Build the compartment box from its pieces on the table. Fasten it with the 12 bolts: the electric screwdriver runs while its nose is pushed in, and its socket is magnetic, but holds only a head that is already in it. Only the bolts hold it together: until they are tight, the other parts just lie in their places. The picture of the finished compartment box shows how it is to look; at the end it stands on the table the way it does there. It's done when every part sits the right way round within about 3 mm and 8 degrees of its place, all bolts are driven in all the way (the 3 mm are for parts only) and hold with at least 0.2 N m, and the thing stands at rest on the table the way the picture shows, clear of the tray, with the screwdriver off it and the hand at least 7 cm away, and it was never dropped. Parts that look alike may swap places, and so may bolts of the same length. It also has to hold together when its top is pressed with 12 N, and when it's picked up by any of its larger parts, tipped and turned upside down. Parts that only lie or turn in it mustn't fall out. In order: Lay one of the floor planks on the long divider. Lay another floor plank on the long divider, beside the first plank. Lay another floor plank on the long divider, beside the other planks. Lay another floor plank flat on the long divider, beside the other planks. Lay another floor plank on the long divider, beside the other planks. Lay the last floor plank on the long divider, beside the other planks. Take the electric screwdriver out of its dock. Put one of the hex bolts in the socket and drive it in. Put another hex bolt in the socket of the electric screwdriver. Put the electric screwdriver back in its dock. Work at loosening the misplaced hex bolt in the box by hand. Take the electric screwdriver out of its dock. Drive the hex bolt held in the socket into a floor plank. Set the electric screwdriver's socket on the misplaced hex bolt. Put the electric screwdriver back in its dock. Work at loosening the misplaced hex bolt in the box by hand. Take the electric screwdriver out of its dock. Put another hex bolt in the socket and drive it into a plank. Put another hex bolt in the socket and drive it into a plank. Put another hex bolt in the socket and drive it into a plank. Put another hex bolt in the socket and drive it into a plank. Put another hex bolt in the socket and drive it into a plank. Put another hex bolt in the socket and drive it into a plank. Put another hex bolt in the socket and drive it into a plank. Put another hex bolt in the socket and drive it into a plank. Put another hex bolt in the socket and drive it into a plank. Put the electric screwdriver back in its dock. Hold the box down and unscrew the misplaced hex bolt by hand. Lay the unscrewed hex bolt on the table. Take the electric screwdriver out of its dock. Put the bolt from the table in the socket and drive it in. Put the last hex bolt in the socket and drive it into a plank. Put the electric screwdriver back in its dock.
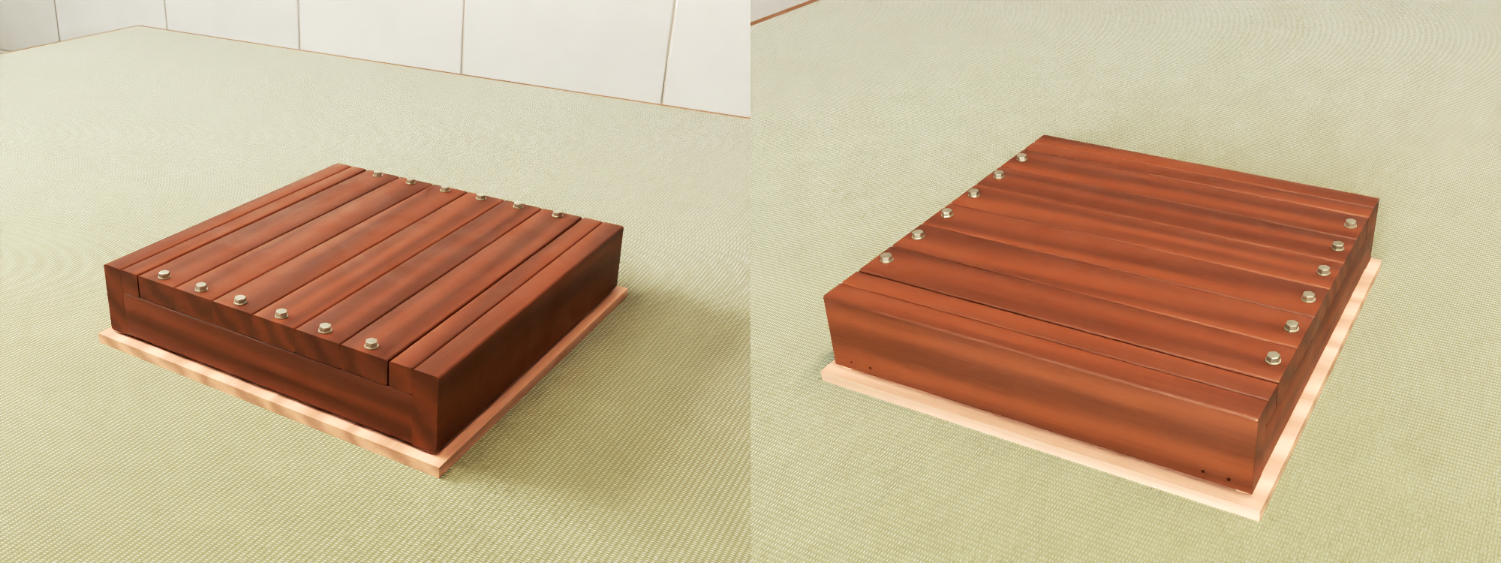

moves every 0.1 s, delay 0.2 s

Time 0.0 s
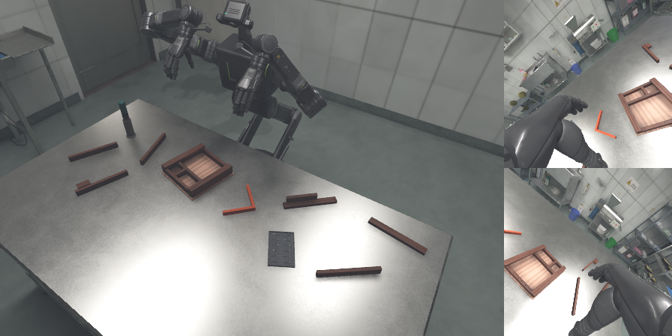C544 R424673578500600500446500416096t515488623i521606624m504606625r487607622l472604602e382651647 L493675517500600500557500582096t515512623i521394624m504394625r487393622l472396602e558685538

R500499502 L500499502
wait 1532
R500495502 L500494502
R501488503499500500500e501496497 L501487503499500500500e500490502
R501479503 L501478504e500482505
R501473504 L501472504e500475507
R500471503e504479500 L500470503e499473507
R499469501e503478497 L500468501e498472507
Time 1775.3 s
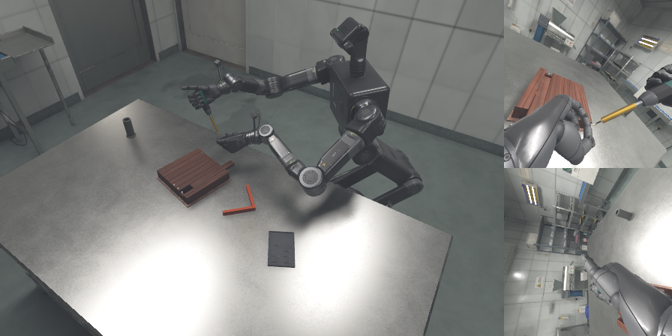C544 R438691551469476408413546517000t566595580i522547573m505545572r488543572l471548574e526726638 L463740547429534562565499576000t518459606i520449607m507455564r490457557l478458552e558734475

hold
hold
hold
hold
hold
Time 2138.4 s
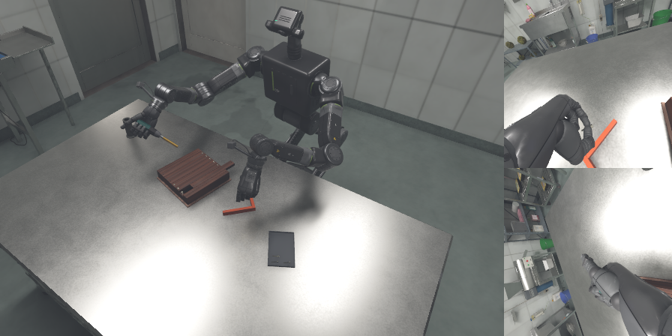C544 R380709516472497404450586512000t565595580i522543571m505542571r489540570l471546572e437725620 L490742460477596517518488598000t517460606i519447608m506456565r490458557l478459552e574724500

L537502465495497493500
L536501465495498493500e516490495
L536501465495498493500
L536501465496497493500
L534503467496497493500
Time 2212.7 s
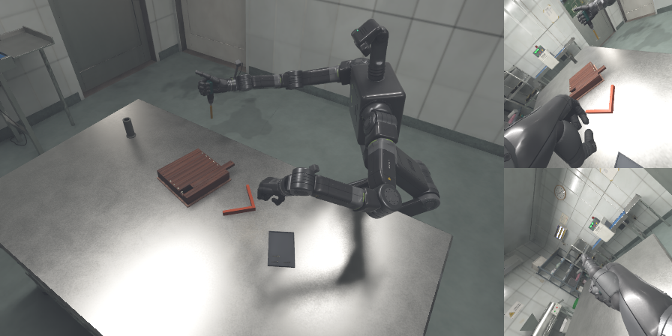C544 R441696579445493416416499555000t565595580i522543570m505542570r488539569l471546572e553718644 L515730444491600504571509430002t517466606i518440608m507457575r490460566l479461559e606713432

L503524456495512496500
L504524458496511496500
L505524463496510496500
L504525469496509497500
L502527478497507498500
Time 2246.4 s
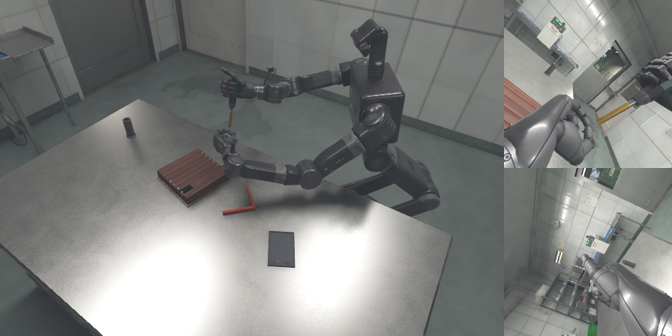C544 R469671541427473437434508574000t565595580i522543570m505542570r488539569l471546572e548712617 L474723539534508594593508465000t518461606i519448608m507455564r490457557l478459552e556740492

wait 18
L501498501
L501496502
L501495502
L502494503
L502494502
L502495502
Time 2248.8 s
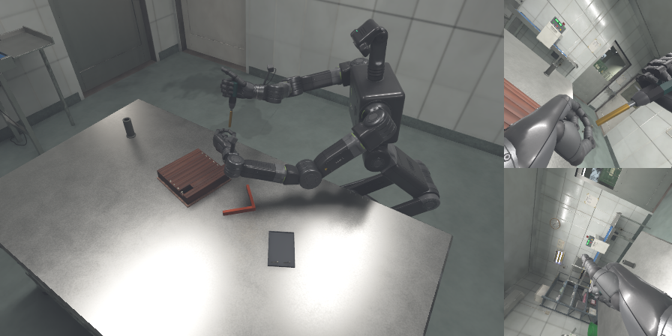C544 R469671541427473437434508574000t565595580i522543570m505542570r488539569l471546572e548712617 L474723539534508594593508465000t518461606i519448608m507455564r490457557l478459552e556740492

hold
hold
L501498501
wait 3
L502498501
L503496502
L503495502
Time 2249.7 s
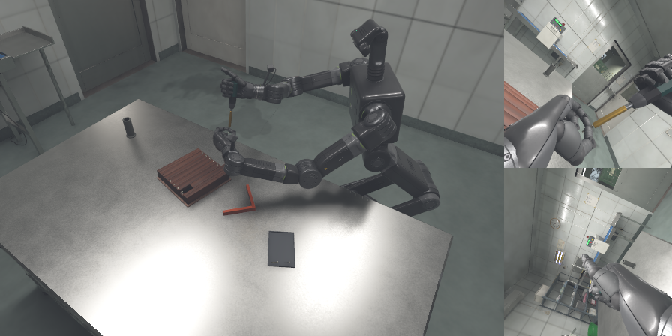C544 R469671541427473437434508574000t565595580i522543570m505542570r488539569l471546572e548712617 L474721540534508594593508465000t518461606i519448608m507455564r490457557l478459552e556740492

hold
L501496501
hold
L501497501
L501499501
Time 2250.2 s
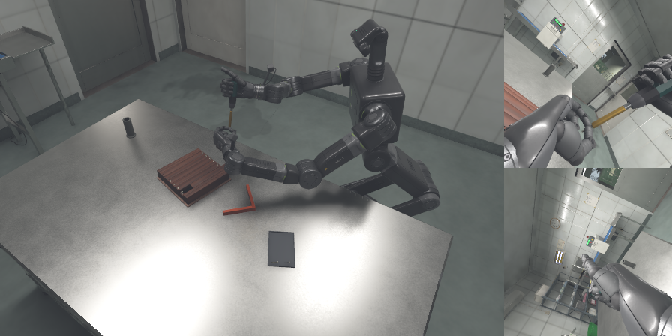C544 R469670541427473437434508574000t565595580i522543570m505542570r488539569l471546572e548712617 L474720540534508594593508465000t517461606i519448608m507455564r490457557l478459552e556740492

L501501500
L501504499
L500507498
L500509497
L500508497
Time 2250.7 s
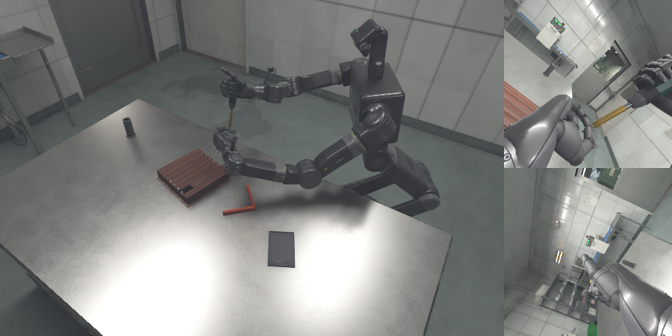C544 R469671541427473437434508574000t565595580i522543570m505542570r488539569l471546572e548712617 L474722540534508594593508465000t517461606i519448608m507455564r490457557l478459552e556740492

L500508498
L501505500
L501502501
hold
hold
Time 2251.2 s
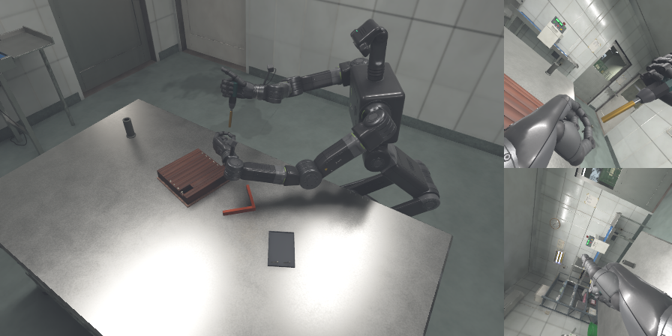C544 R469671541427473437434508574000t565595580i522543570m505542570r488539569l471546572e548712617 L474726538534508594593508465000t517461606i519448608m507455564r490457557l478459552e556740492

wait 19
L502496501
L502494502
L503492503
L503491504
L503490504500501500500
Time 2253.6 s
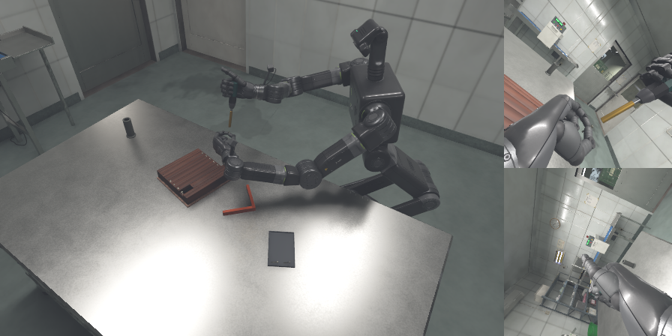C544 R469671541427473437434508574000t565595580i522543570m505542570r488539569l471546572e548712617 L474725538534508594593508465000t517461606i519448608m507455564r490457557l478459552e556740492

L502491504e498495497
L502492503
L501494502
hold
hold
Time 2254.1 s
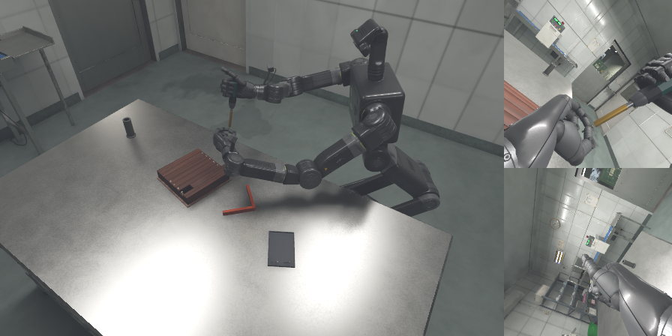C544 R469671541427473437434508574000t565595580i522543570m505542570r488539569l471546572e548712617 L474722540535508593593508464000t517461606i519448608m507455564r490457557l478459552e556739491

hold
L502498501
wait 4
L502496501
hold
hold
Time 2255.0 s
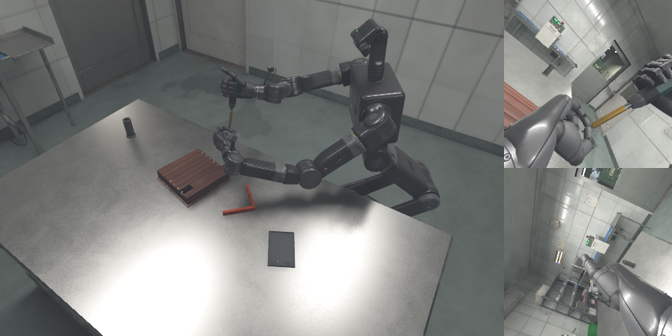C544 R469671541427473437434508574000t565595580i522543570m505542570r488539569l471546572e548712617 L474721540535508593593508464000t517461606i519448608m507455564r490457557l478459552e556739491

hold
hold
hold
L502499501
L501502500
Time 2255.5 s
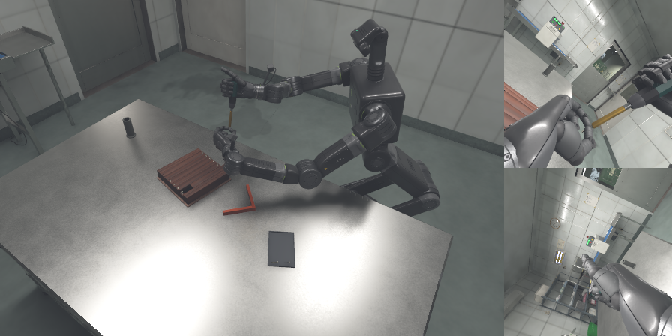C544 R469671541427473437434508574000t565595580i522543570m505542570r488539569l471546572e548712617 L474720540535508593593508464000t517461606i519448608m507455564r490457557l478459552e556739491

L501505499
L500508498
L500509497
L500508497
L500507498
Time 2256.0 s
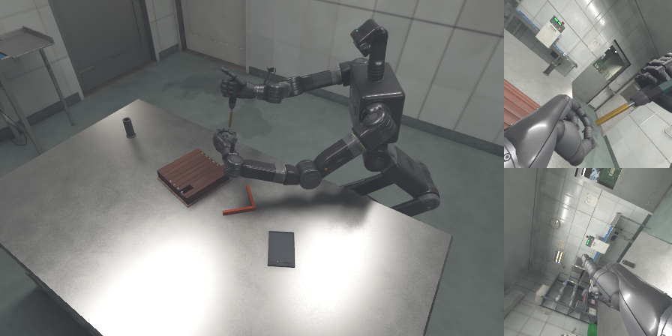C544 R469671541427473437434508574000t565595580i522543570m505542570r488539569l471546572e548712617 L474723539535508593593508464000t518461606i519448608m507455564r490457557l478459552e556739491

L500504500
L501501501
hold
hold
hold
hold
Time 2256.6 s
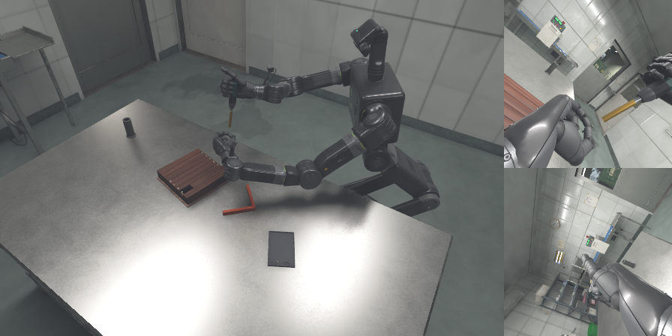C544 R469671541427473437434508574000t565595580i522543570m505542570r488539569l471546572e548712617 L474726538535508593593508464000t518461606i519448608m507455564r490457557l478459552e556740491

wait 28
R502494502
R504485504e497487505
R505478507e495479508
R505477508e496479509
R504482507
hold
hold
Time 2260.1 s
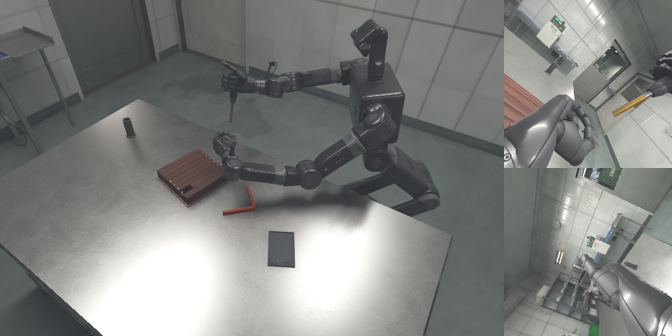C544 R470665542427473437434508574000t565595580i522543570m505542570r488539569l471546572e547706619 L474726538535508593593508464000t518461606i519448608m507455564r490457557l478459552e556740491

Re500497500
hold
hold
hold
B502497505
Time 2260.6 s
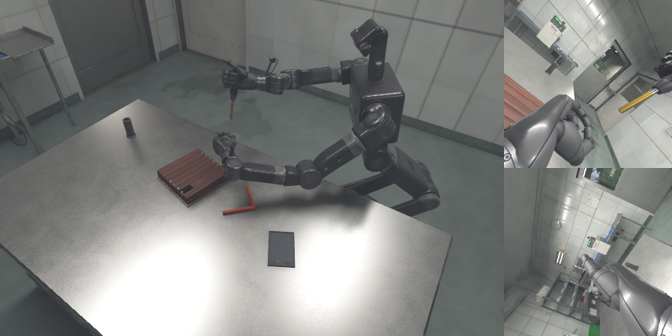C544 R470662543427473437434508574000t565595580i522543570m505542570r488539569l471546572e546704620 L473726538535508593593508464000t518461606i519448608m507455564r490457557l478459552e556739491

B507490514
B512482525
B518475536
B523469545
B528463554
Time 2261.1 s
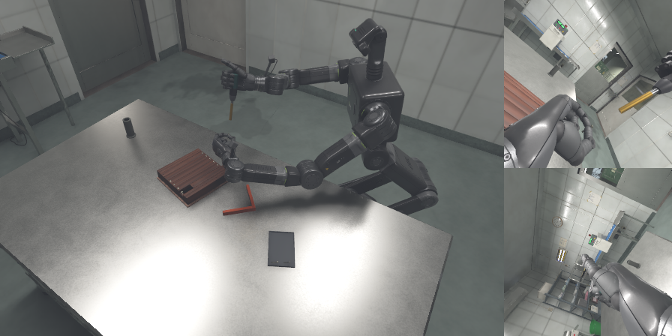C544 R469662540429473434431507572000t565595580i522543570m505542570r488539569l471546572e542704621 L473726535532508595594508468000t518461606i519448608m507455564r490457557l478459552e557739492

B531459561
B535455569
B538451574
B540448577
B541447579
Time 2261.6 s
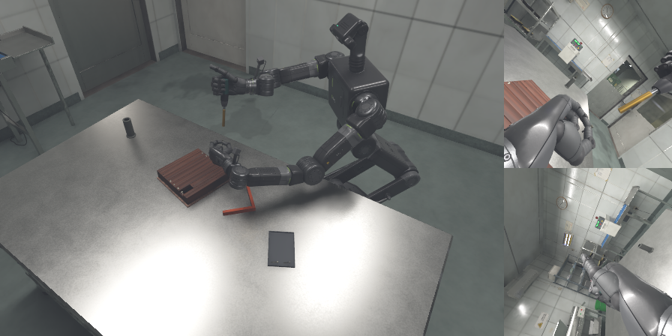C544 R463662526445473421417508556000t565595580i522543570m505542570r488539569l471546572e517704620 L467726522511508599599508488000t518461606i519448608m507455564r490457557l478459552e558739497

B543446582
B542447580
B540449576
B538452572
B535455568
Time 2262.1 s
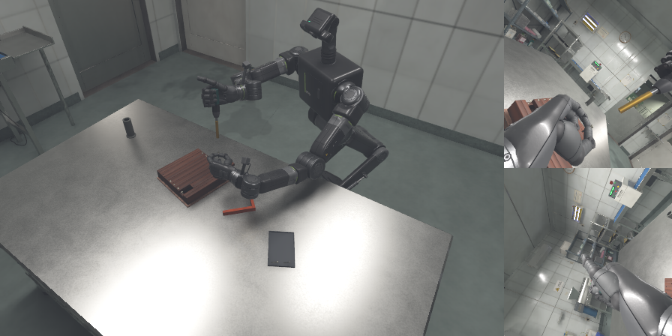C544 R459662505470473409405508529000t565595580i522543570m505542570r488539569l471546572e484704610 L464726502482508598598508518000t518461606i519448608m507455564r490457557l478459552e559739505

B531459562
R501498501 B526464553
B522470544
B517477535
B512484523
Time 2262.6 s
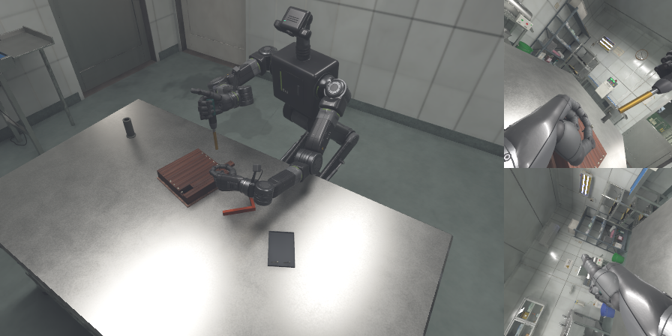C544 R461662487493473404400508505000t565595580i522543570m505542570r488539569l471546572e460704595 L467726486459508591591508541000t518461606i519448608m507455564r490457557l478459552e559740511

B506491512
L502498501
hold
hold
hold
